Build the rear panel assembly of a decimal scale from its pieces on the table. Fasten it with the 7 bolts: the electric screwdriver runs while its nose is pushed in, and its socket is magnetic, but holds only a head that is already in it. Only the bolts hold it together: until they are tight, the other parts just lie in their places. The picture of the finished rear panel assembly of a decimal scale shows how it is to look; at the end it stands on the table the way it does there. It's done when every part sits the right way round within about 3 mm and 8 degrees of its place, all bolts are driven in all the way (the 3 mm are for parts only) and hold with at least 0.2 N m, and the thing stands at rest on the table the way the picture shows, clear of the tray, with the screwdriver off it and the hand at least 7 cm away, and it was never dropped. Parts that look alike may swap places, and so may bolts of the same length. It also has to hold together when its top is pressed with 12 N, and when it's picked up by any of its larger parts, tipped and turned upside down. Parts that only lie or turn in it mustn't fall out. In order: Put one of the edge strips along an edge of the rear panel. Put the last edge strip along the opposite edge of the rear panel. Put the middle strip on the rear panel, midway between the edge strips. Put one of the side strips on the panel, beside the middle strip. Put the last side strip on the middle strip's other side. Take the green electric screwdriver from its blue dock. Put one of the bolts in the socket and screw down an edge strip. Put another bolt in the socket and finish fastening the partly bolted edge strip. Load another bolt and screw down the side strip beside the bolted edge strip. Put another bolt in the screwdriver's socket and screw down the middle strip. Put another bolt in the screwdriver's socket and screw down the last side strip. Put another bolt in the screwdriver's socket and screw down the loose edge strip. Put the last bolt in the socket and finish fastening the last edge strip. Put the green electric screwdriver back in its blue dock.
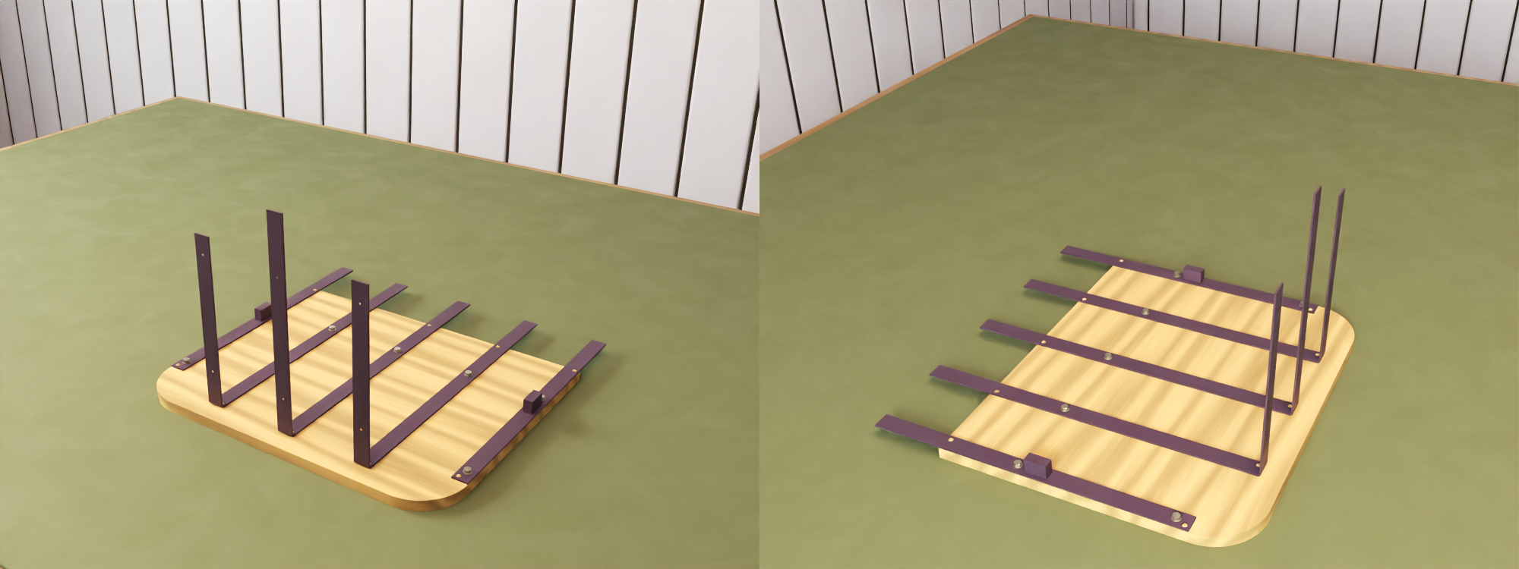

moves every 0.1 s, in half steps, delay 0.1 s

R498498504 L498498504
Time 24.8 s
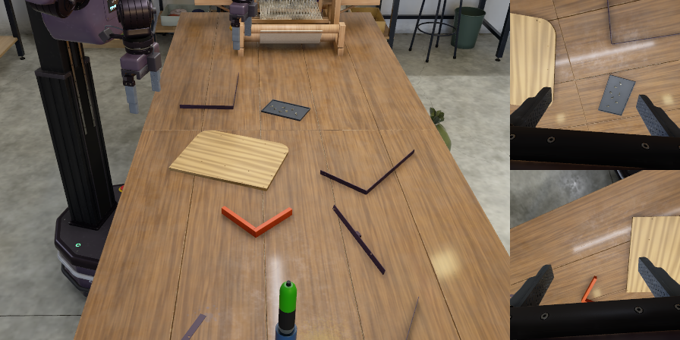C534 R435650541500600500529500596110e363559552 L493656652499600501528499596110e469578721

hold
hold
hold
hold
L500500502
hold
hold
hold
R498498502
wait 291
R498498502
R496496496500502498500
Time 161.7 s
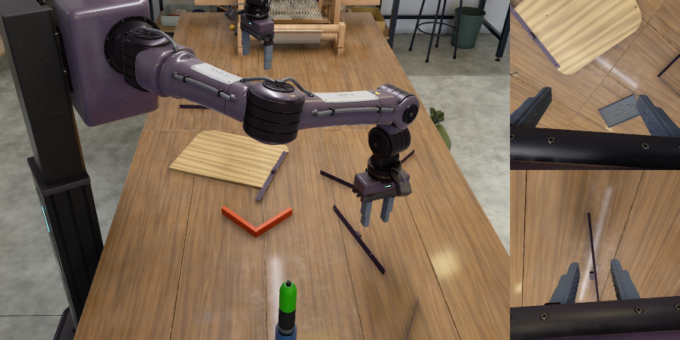C534 R568696481499600501405500468040e506607446 L504656615499600500449499586110e437577645

R498522504
R497542506500500498490
R499554508
R499560510500500500494
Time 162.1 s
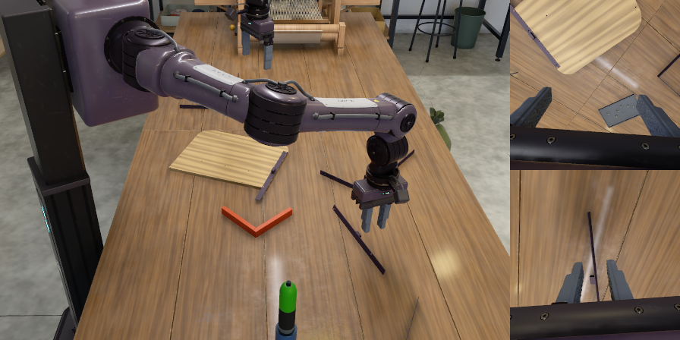C534 R568704482500600501405500468030e508609448 L504656615499600500449499586110e437577645

R499562510
R499560510
R497550506498498498500
R496540502498498498496
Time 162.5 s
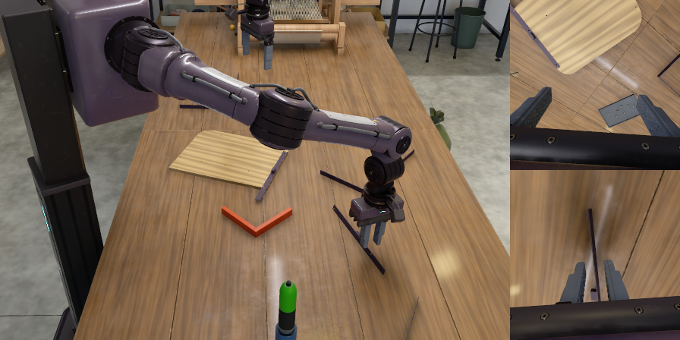C534 R569718484500600500406500467024e510614453 L504656615499600500449499586110e437577645

R496532502
R498522502
R498510502
hold
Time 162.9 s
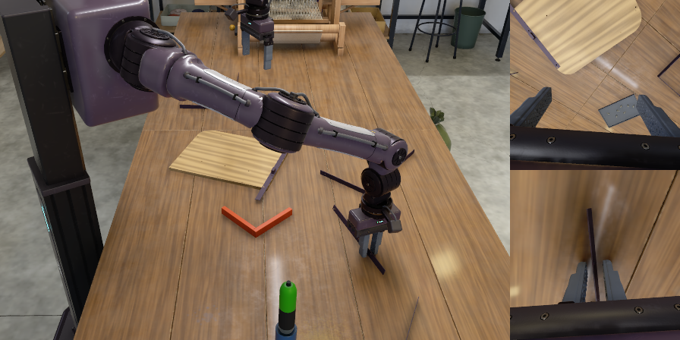C534 R569723484500600500406500467020e511616455 L504656615499600500449499586110e437577645

hold
R498498500500500500480
hold
hold
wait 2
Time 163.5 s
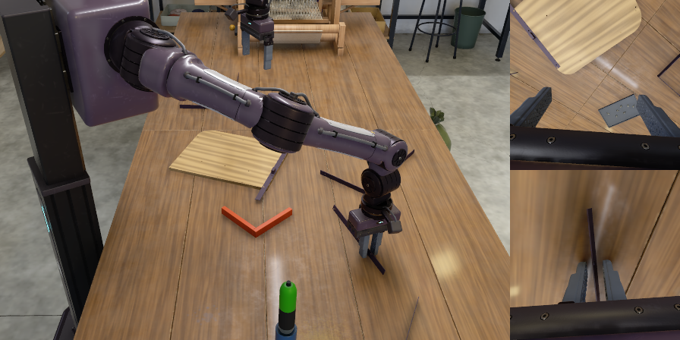C534 R569723484500600500406500467006e511616455 L504656615499600500449499586110e437577645

R496498500
hold
hold
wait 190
R498486500
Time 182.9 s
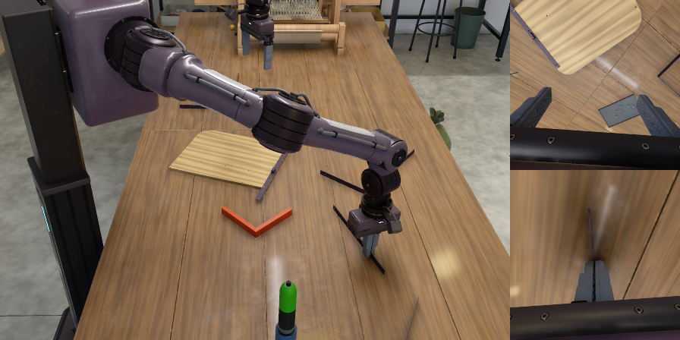C534 R569723484500600500406500467001e511616455 L504656615499600500449499586110e437577645

R498462502
R490444515506494501500 L495502495500506498495
R473442539518480502500 L494506483500518498500e503488490
R460454566528468501500 L494510469498530496486e504476484
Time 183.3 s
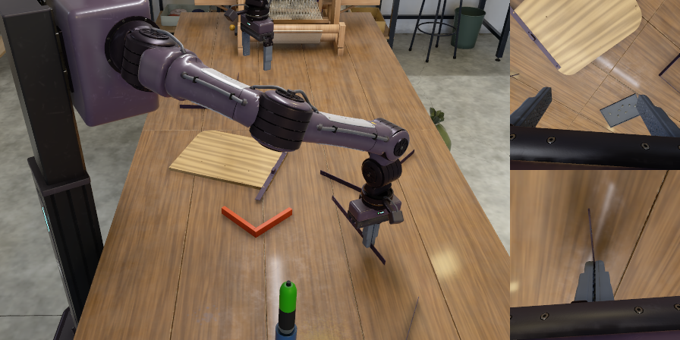C534 R566714488499600506408502460001e508613450 L504657613499600500455500589110e437576644

R448472587538456502500 L491514459498538496500e504474482
R440482600544448505500 L489518452499546494479
R435484605548446506500 L490520447497552494500e509496489
R433484607548446504500 L491522443497556494490
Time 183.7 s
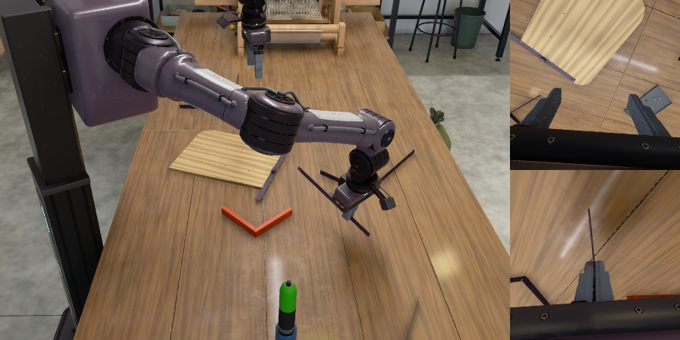C534 R554709508489593535428516432001e506612446 L502661603503600498488502599085e438572642

R431482605548446504500e512506516 L489522440497558492500
R432480603548448500500 L487522440497558492490
R434478603551454494500 L487522442499558494500
R434480601556460488500 L489522440499556494489e522500480
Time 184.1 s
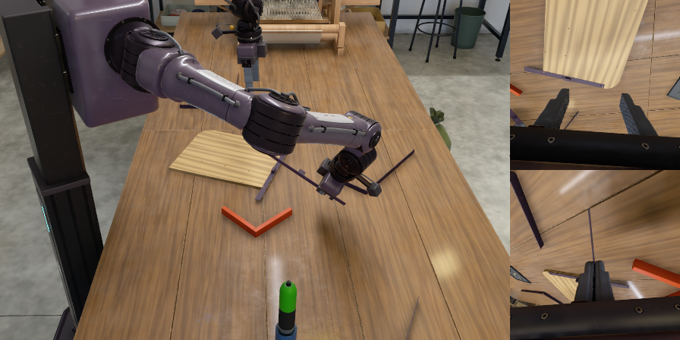C534 R540705530471576558458544421001e507614448 L500666589506600494533503595065e441573639

R436480601558464483500 L489520440497556492500
R436480599561468481500 L488520444497554494492
R437480595561472479500 L488518448497550494500
R441480590557476478500 L489516452497546494493e516500480
